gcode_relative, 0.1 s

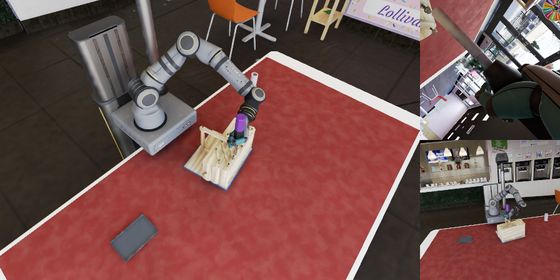R 462 34 274, -35 -93 -12, 94 -34 -10, 0, tips 31 55 86, 16 28 62, 5 28 61. Base. Camera 761 -390 946, -40 46 -79, 74 67 1

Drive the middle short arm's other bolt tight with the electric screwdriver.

G91 G1 X0.0 Y-0.8 Z-1.3
